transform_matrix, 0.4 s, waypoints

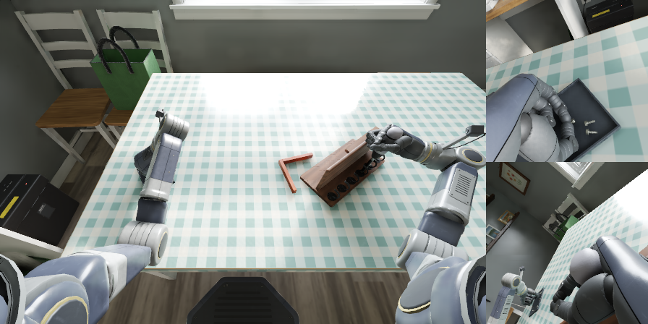R 494 -355 183, -20 98 1, 98 20 -1, 0, tips 16 21 124, 21 27 114, 7 42 75, -10 38 74, -22 37 73. L 524 320 3, 16 8 -98, 38 -92 -2, 0, tips 18 -38 106, 19 -52 107, 7 -44 67, -10 -41 60, -22 -41 54. Base. Head 0 53. Camera 108 -1 597, 60 0 -80, 0 -100 0
right matrix: 0.010 0.979 -0.205 0.494 -0.011 0.205 0.979 -0.355 1.000 -0.008 0.013 0.183; gripper: 0.000; thumb: 0.016 0.021 0.124; index: 0.021 0.027 0.114; middle: 0.007 0.042 0.075; ring: -0.010 0.038 0.074; little: -0.022 0.037 0.073
left matrix: 0.912 0.380 0.156 0.524 0.372 -0.925 0.081 0.320 0.175 -0.016 -0.984 0.003; gripper: 0.000; thumb: 0.018 -0.038 0.106; index: 0.019 -0.052 0.107; middle: 0.007 -0.044 0.067; ring: -0.010 -0.041 0.060; little: -0.022 -0.041 0.054
base: 0.000 0.000 0.000
head: 0.000 0.925

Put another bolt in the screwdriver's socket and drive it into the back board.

right matrix: 0.009 0.979 -0.205 0.494 -0.005 0.205 0.979 -0.355 1.000 -0.007 0.007 0.184; thumb: 0.024 0.048 0.116; index: 0.025 0.012 0.100; middle: 0.007 0.042 0.072; ring: -0.010 0.040 0.066; little: -0.021 0.039 0.060
left matrix: 0.911 0.381 0.157 0.524 0.372 -0.925 0.082 0.320 0.176 -0.016 -0.984 0.020; thumb: 0.018 -0.040 0.105; index: 0.019 -0.049 0.106; ring: -0.010 -0.042 0.058; little: -0.021 -0.040 0.054
